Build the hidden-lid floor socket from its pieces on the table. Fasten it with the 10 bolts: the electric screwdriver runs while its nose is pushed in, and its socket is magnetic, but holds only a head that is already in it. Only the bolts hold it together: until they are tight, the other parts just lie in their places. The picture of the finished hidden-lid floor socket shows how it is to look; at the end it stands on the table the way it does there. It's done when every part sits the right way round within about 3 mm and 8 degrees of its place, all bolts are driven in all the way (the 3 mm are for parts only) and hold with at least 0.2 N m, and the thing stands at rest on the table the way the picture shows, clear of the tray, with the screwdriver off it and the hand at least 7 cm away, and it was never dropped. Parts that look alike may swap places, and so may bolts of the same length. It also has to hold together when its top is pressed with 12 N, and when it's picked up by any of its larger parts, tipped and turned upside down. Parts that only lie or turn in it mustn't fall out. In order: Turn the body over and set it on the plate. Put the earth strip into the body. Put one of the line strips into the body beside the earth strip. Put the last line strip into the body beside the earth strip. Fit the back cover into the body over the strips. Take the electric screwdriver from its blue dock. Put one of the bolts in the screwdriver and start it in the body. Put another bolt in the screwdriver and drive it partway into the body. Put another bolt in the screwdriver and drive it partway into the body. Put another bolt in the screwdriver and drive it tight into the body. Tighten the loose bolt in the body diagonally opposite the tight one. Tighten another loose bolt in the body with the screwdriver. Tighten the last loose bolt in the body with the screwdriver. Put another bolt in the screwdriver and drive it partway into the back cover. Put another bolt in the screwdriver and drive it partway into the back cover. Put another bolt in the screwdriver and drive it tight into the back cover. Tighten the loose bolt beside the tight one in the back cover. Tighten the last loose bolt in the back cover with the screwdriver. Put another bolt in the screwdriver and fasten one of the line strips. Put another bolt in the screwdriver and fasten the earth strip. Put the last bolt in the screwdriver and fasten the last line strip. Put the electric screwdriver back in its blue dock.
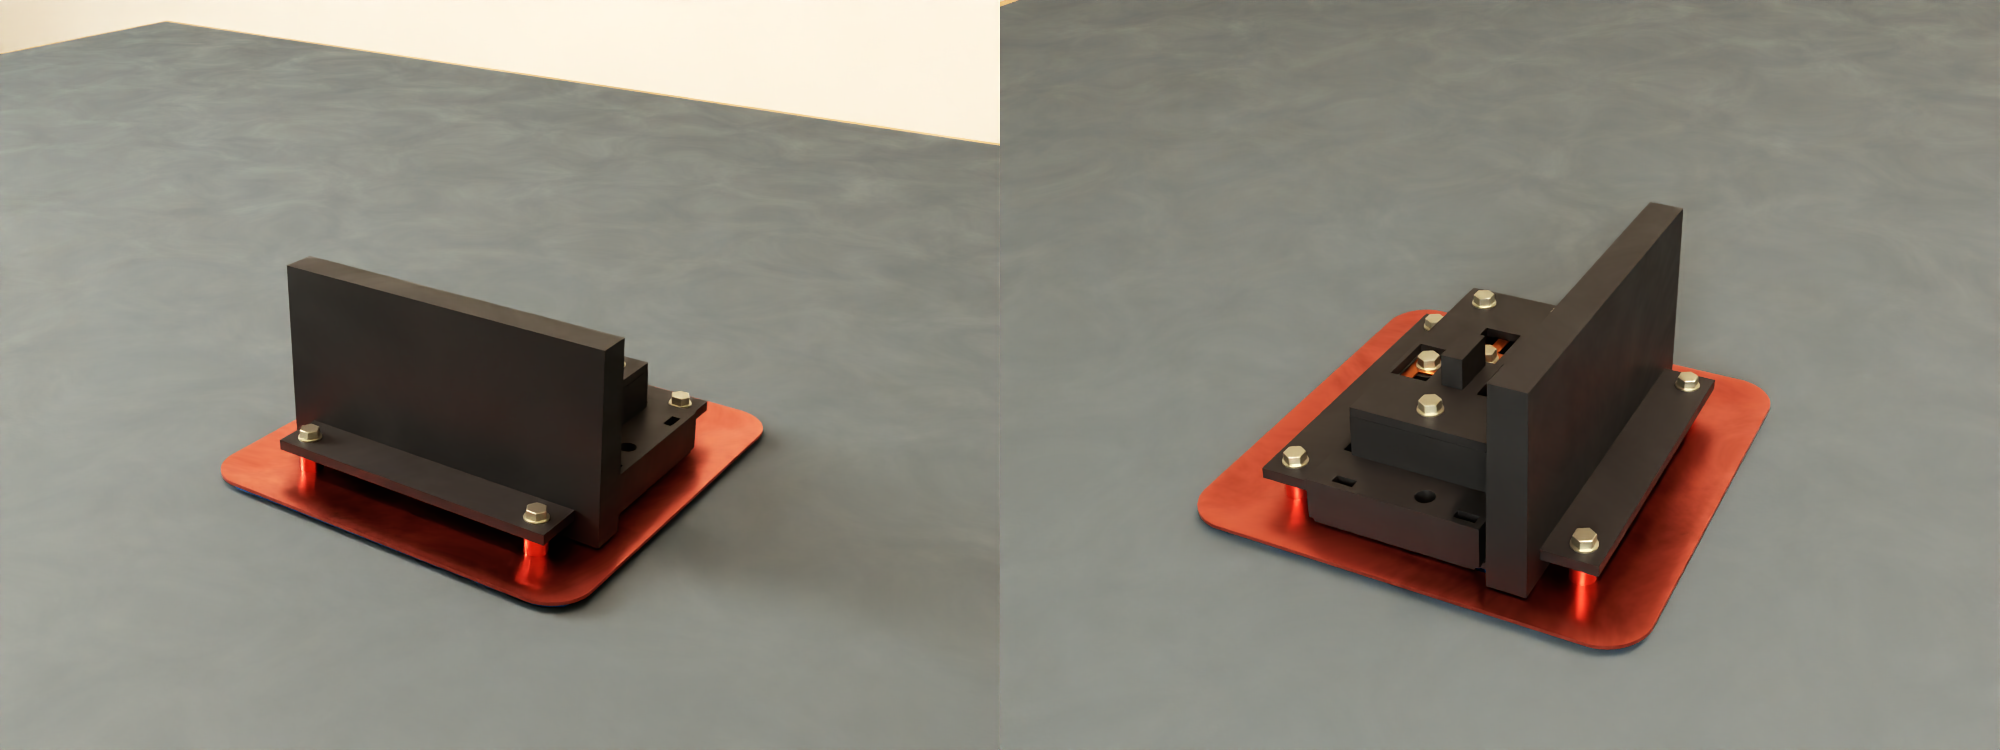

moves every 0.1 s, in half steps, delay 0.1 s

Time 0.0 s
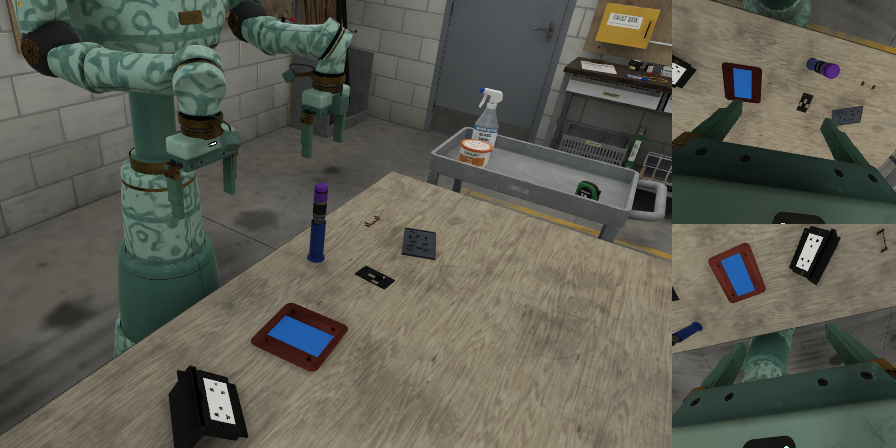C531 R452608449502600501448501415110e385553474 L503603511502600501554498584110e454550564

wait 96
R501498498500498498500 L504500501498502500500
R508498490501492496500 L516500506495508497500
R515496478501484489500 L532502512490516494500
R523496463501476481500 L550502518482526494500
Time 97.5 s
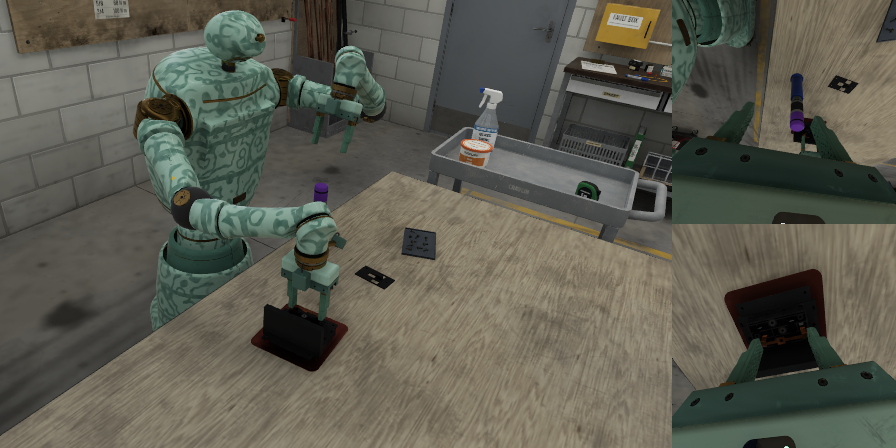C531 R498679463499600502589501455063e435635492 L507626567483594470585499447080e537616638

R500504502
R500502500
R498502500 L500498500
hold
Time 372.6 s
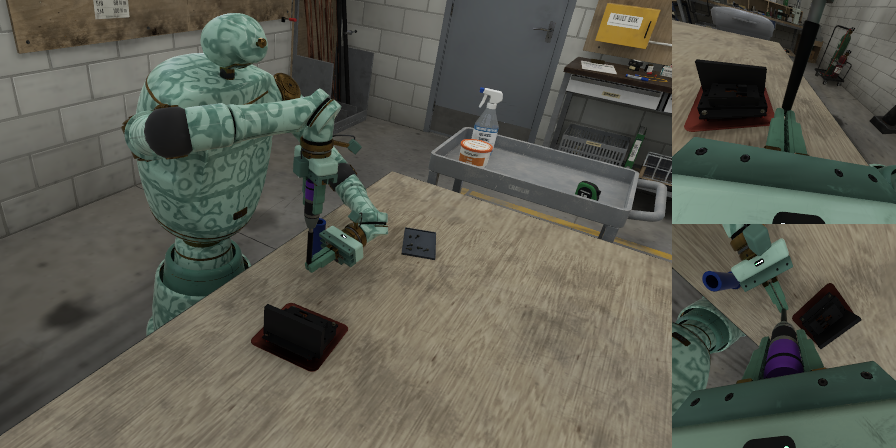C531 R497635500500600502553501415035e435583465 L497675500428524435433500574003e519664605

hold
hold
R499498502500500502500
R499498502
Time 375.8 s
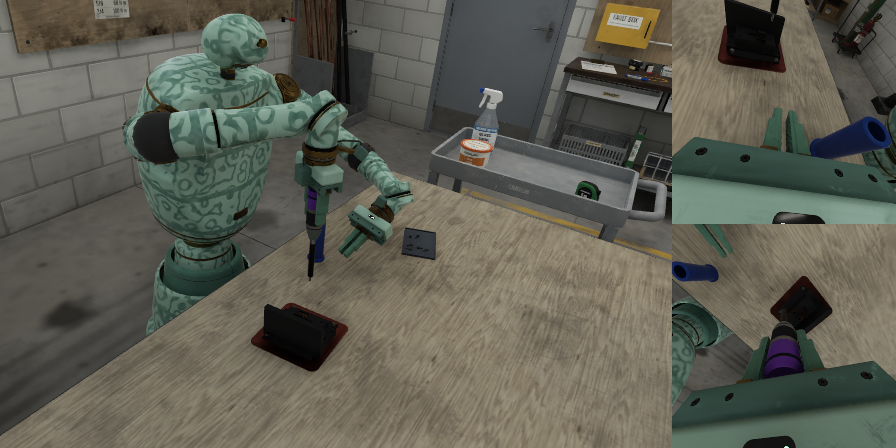C531 R498630477499600502553502415035e431584462 L520677524438555444427486567008e534651624

R505498400 L580518587542486477500
R503504406 L578518585542484477500
R503510417 L576516586541484475500
R504520437 L576516588539484475500
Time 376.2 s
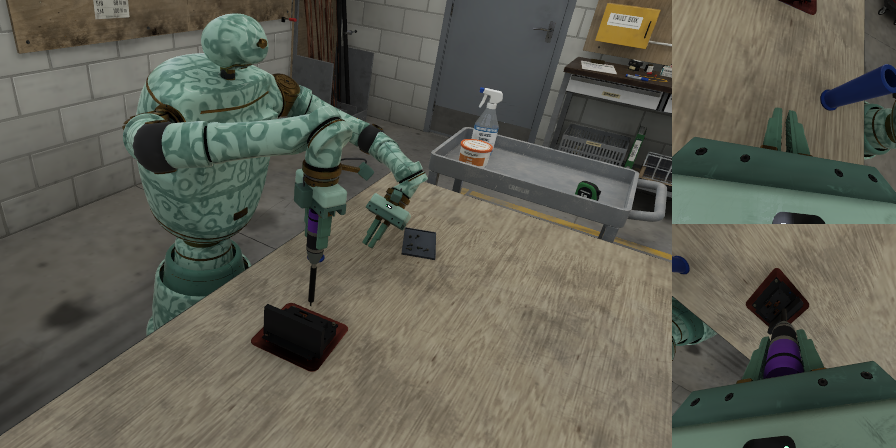C531 R500630456500600503553502415035e431588460 L537682542455579459417480553008e540639633

R504532458 L578518587539482474500
R502544475 L580516587538480472500e512442524
R499552490 L580512585536480472500e517406518
R498554499 L577510583532482471500e515390509
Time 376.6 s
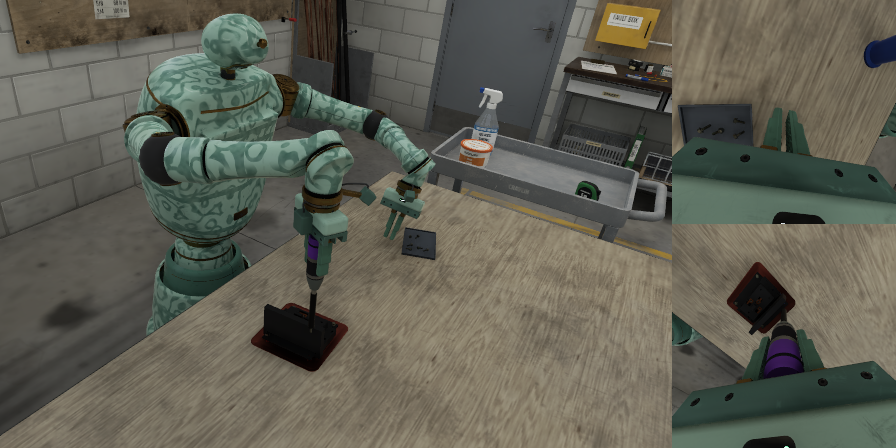C531 R501638445500600502553502415035e433594460 L553685560476595479408484535008e543629640

R497548503 L569508577528482474500e507398496
R497530503 L552504557522486480500e501426489
R499516502 L532502535513492486500e499456488
R499506502 L515502519508498492500
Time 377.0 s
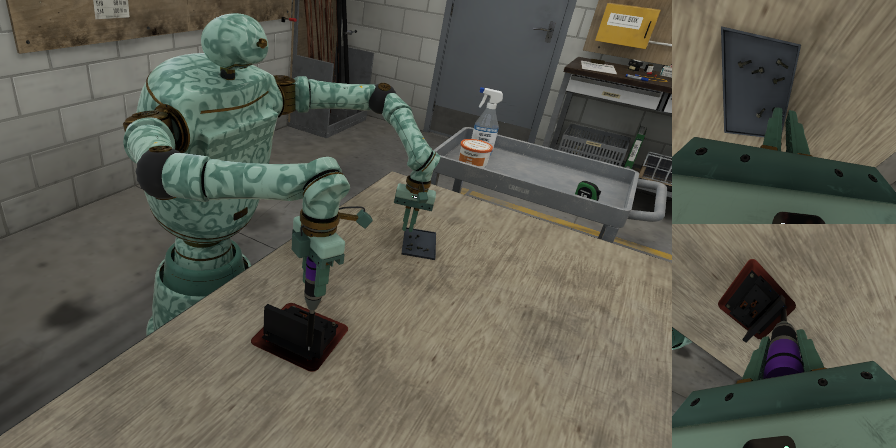C531 R500648445500600502553501415035e432599458 L568688576495600497402496521008e545608640

R499502502 L507500513505498497500e500484494
R499502502
L501498504501500498500
R498496500
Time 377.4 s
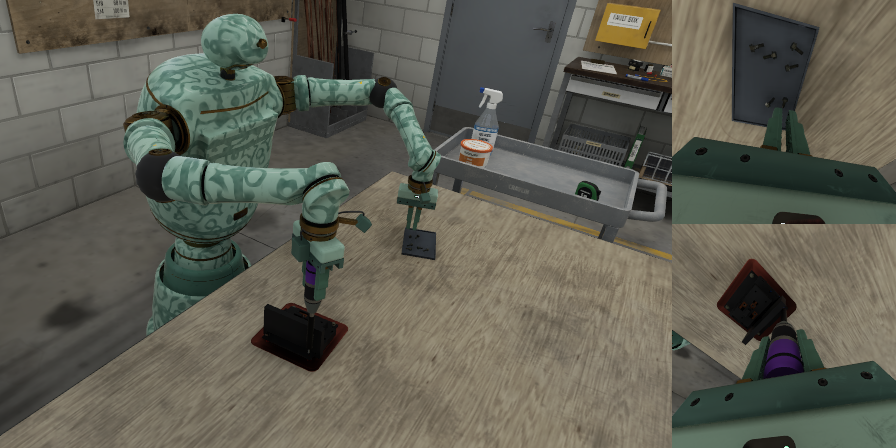C531 R501650445500600502553502415035e432600458 L570688579499600501402498519008e545605639

L499498502
hold
hold
hold
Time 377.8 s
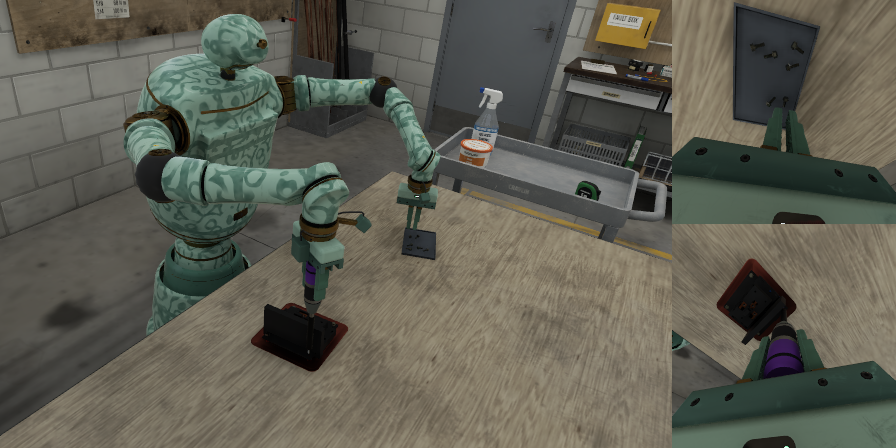C531 R500650445500600502553502415035e432600458 L571688579500600501402499519008e545604639

hold
hold
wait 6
R500500502
R503502503
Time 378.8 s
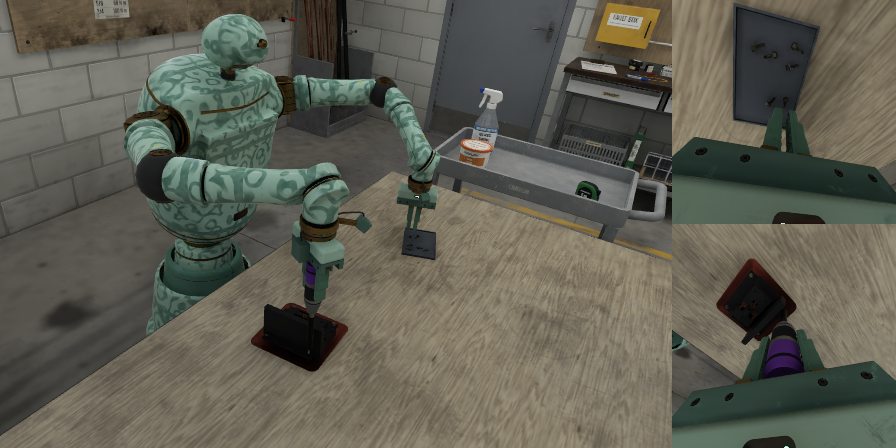C531 R501650445500600502553502415035e432600458 L571688579499600501402499519008e545604639

R500504502
R499504502
R498502500
R498500500
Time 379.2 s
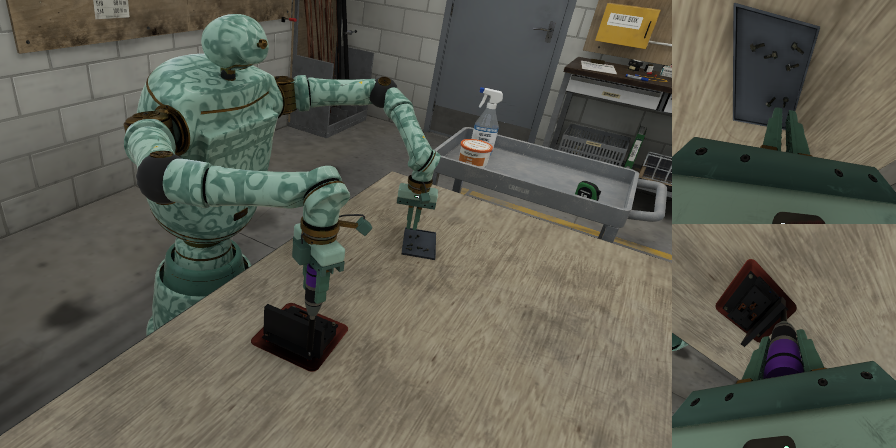C531 R501652445500600502553502415035e432601458 L571688579499600501402499519008e545604639

hold
hold
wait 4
R499500502
R499506502
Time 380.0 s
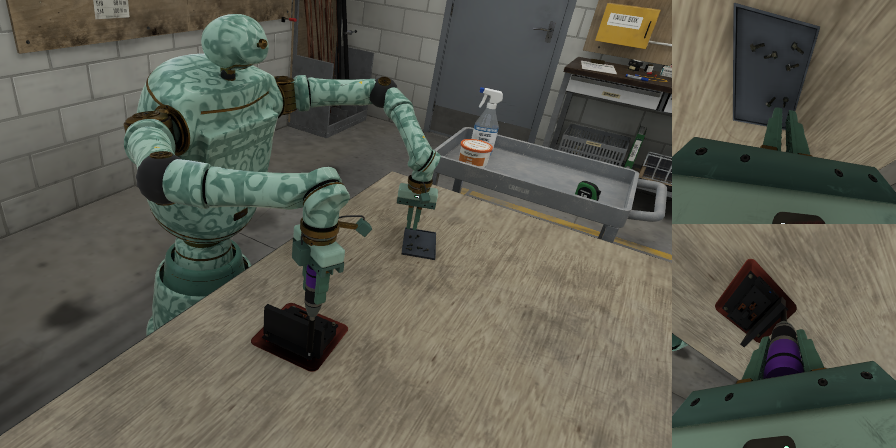C531 R501652445500600502553502415035e432601458 L571688579499600501402499519008e545604639

R500510500
R500510500
R498510500
R498512500
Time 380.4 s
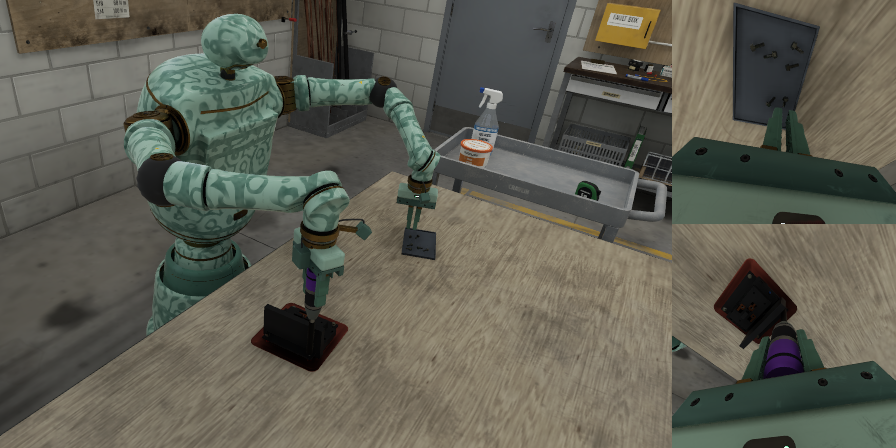C531 R501654445500600502553502415035e432602458 L571688579500600501402499519008e545604639

hold
R500510500
hold
R500510500
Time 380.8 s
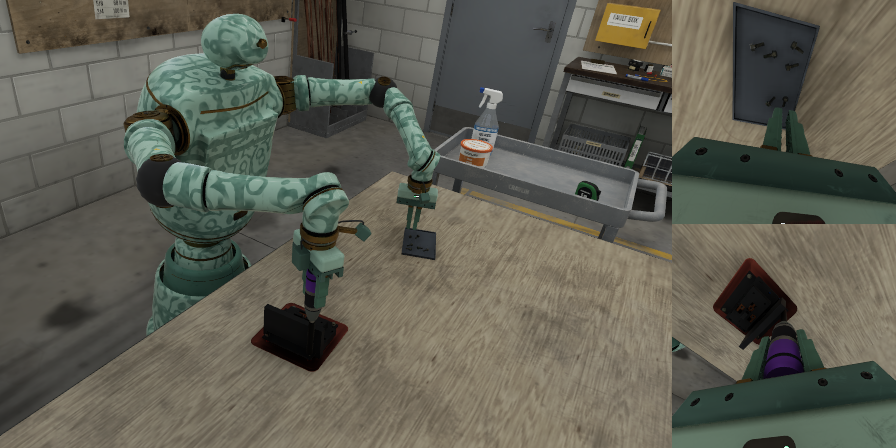C531 R501655445500600502553502415035e432603457 L571688579499600501402499519008e545605639

R498512500
hold
R498512500500500500500
R500512500
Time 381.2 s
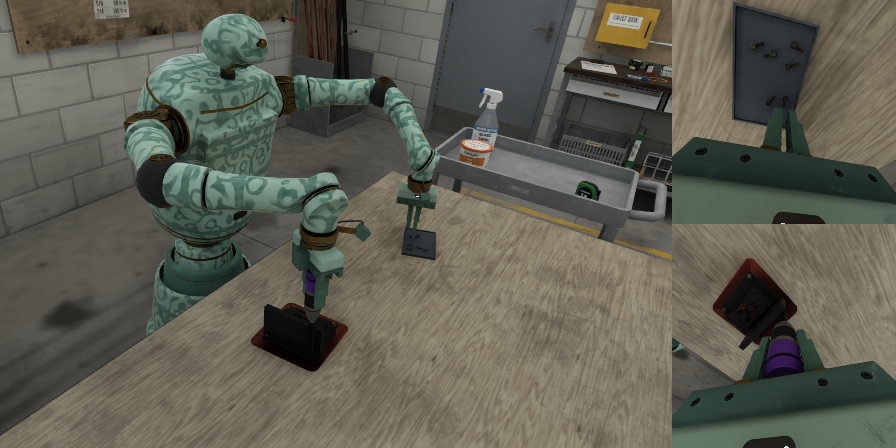C531 R501655445500600501553501415035e432603457 L571688579500600501402499519008e545605639

hold
hold
R498514499
hold
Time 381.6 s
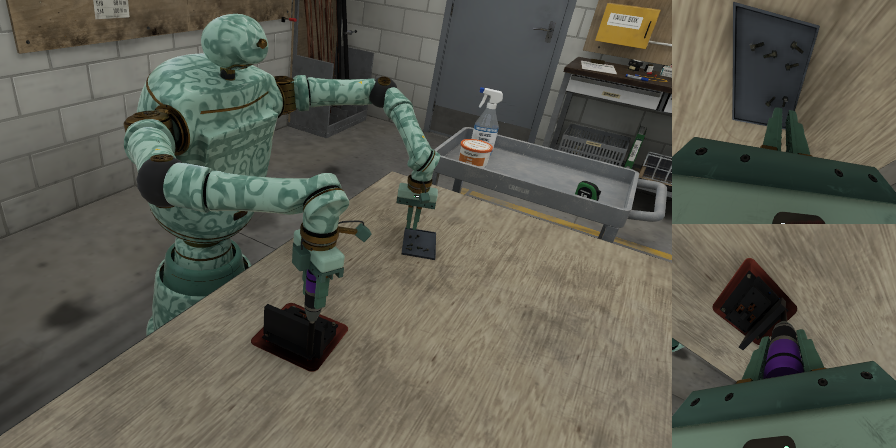C531 R501655445500600501553501415035e432603458 L571688579500600501402499519008e545605639

hold
R500512500
hold
R500512500
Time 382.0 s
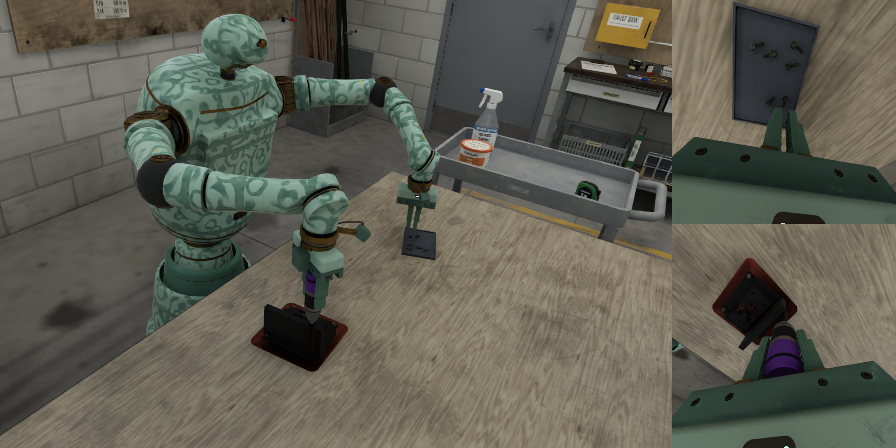C531 R501655445500600501553501415035e432603457 L571688579500600501402499519008e545605639

hold
R498514500
hold
hold
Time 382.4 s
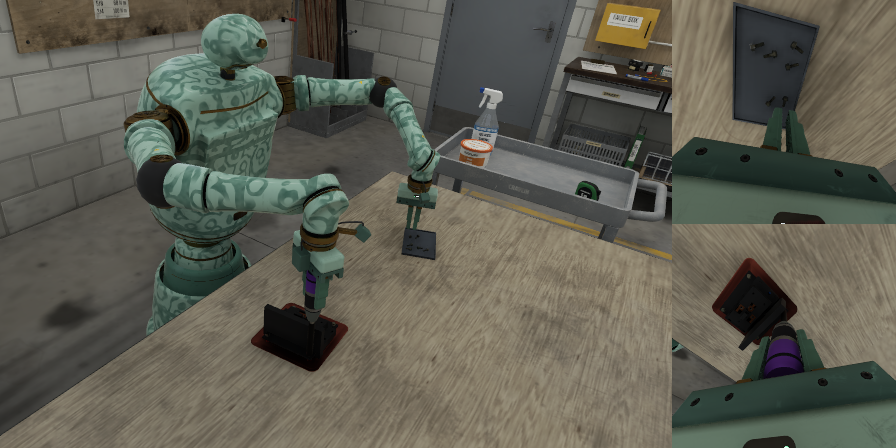C531 R501656445500600501553501415035e432603457 L571688579500600501402499519008e545604639

R500512498
hold
R500514500
hold
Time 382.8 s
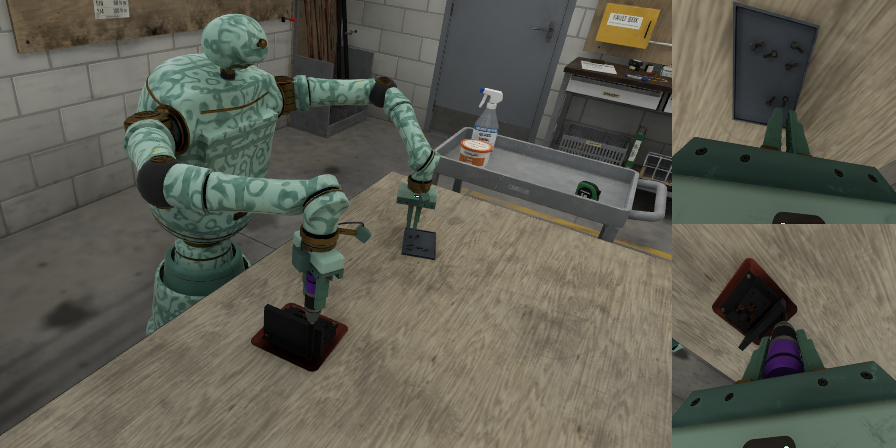C531 R501656445500600502553501415035e432604457 L571688579500600501402499519008e545605639

hold
hold
hold
hold
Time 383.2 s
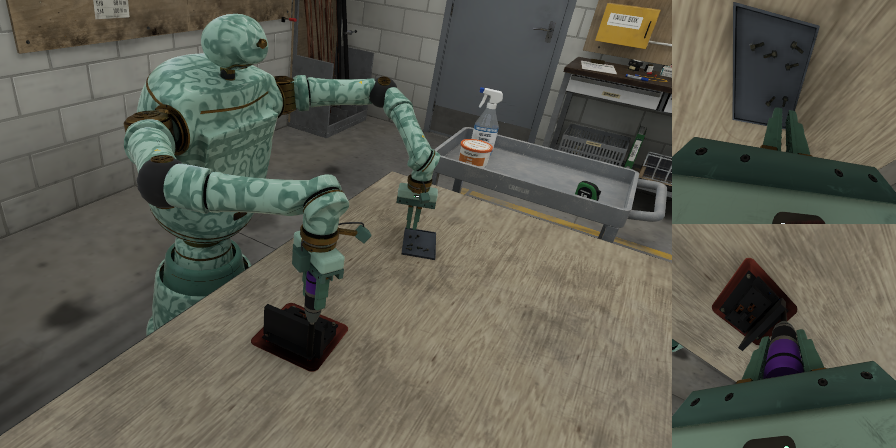C531 R501656445500600501553501415035e432604457 L571688579500600501402499519008e545604639

hold
R498512499
hold
hold
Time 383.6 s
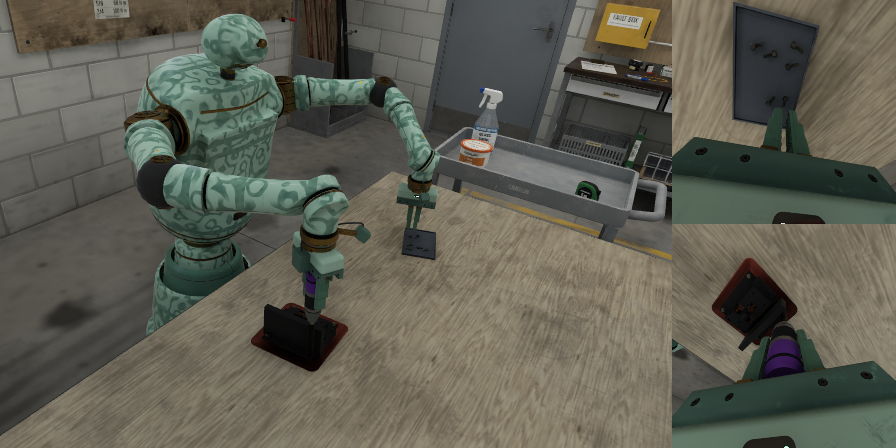C531 R501656445500600501553501416035e432604457 L571688579500600501402499519008e545604639

Re504554499
hold
hold
hold
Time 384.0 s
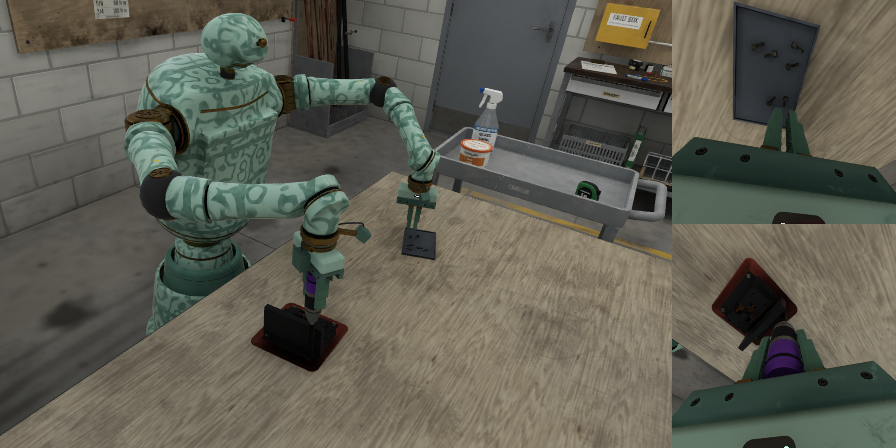C531 R501656445500600501553501415035e433610457 L571688579499600501402499519008e544604639

hold
hold
hold
R500510500
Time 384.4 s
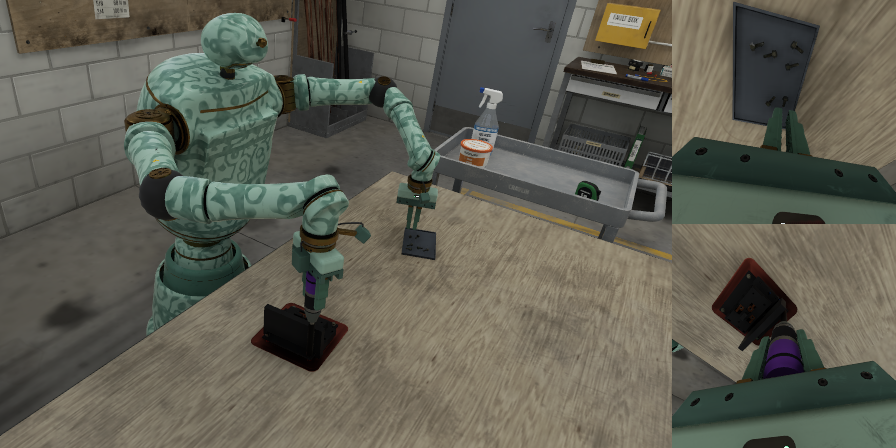C531 R501656445500600501553501415035e432610457 L571688579500600501402499519008e544604639

R500506500
R500498500
R498490500
R499480502
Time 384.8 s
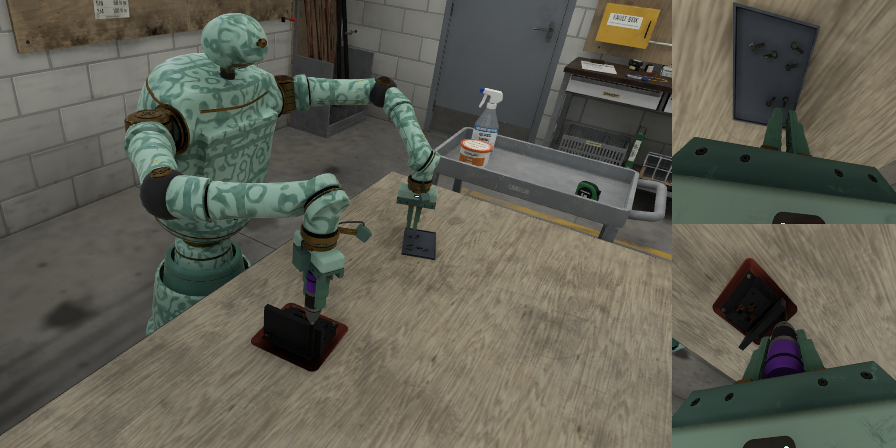C531 R501655445499600502553502415035e433609457 L571688579499600501402499519008e544604639

R499464502
R499444502
R497436505
R498432507
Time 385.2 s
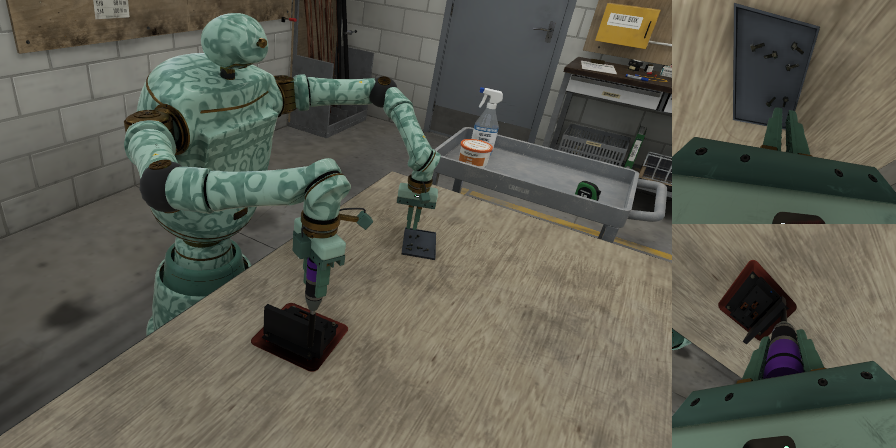C531 R501647446500600502553501415035e433606458 L571688579500600501402499519008e544604639

R494434518
R489444536
R483458554
R478476574
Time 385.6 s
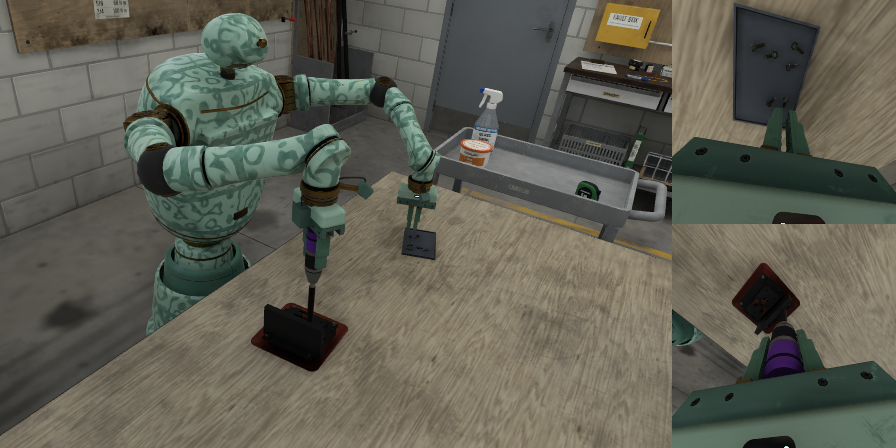C531 R499635451500600501553501415035e432598459 L571688579499600501402499519008e544604639

R475486587
R473490594
R472494590
R475504581
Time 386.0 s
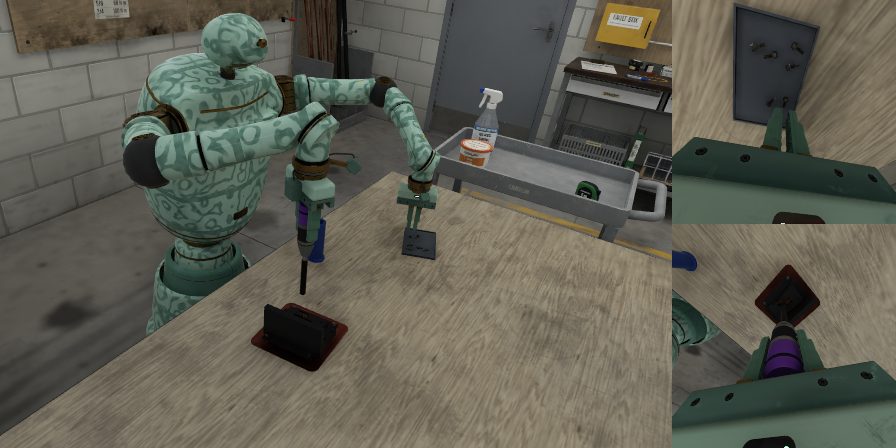C531 R495632467500600501553501415035e427593457 L571688579499600501402499519008e544604639

R481516563
R486532543
R490546523
R494554510
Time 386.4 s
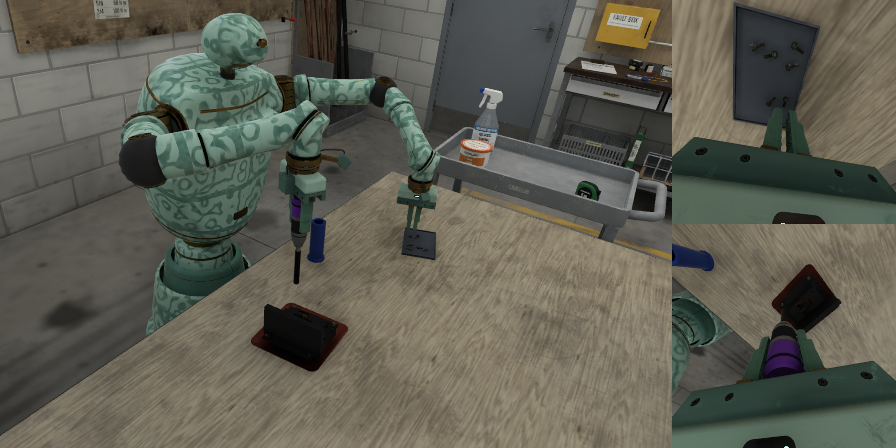C531 R490637481500600501553501415035e426593457 L571688579499600501402499519008e544604639

R497556503
R498552500
R498540500
R498524500
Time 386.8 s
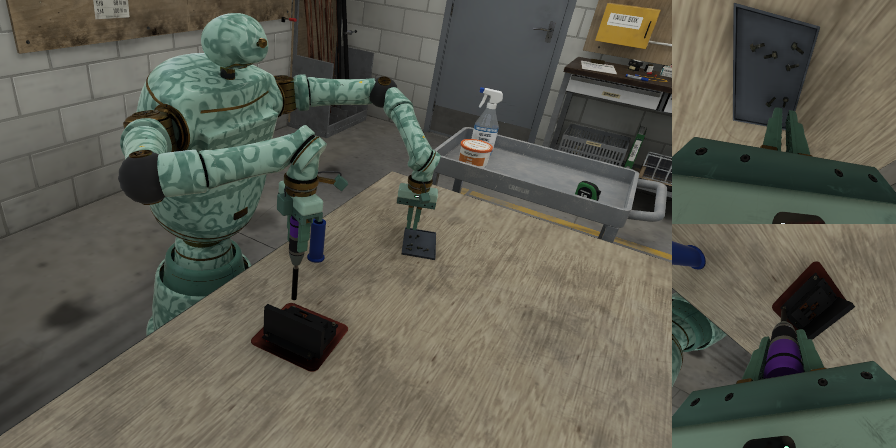C531 R490648481499600502553502415035e425601455 L571688579499600501402499519008e544604639

R498510500
R499504502
R499502502
R498502500
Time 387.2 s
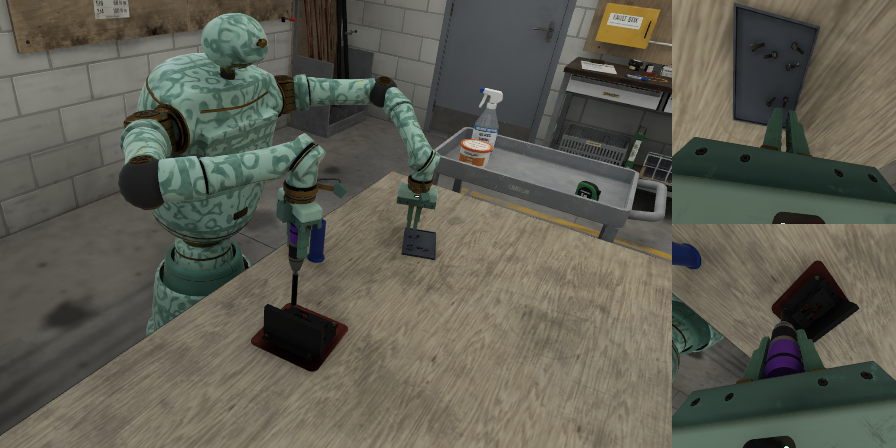C531 R490652481500600502553502415035e425603455 L571688579499600501402499519008e544604639

hold
hold
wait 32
R500502500
R500506500
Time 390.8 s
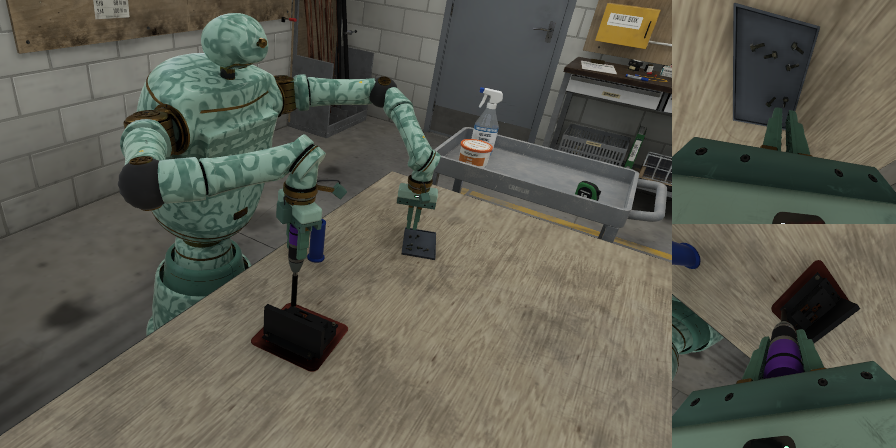C531 R490653481500600502553502415035e425603455 L571688579499600501402499519008e544604639

R500510502
R499510502
R499512502
R500510500
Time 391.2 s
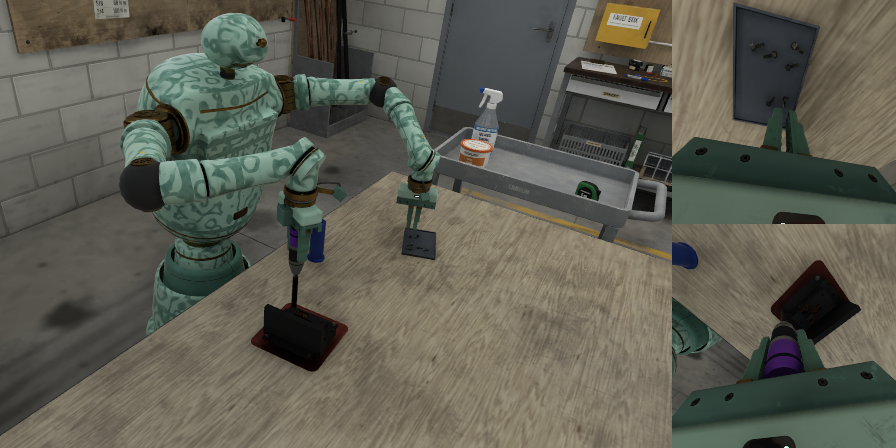C531 R490654481500600501553501415035e425604455 L571688579500600501402499519008e544604639

R500510500
hold
R498510500
hold
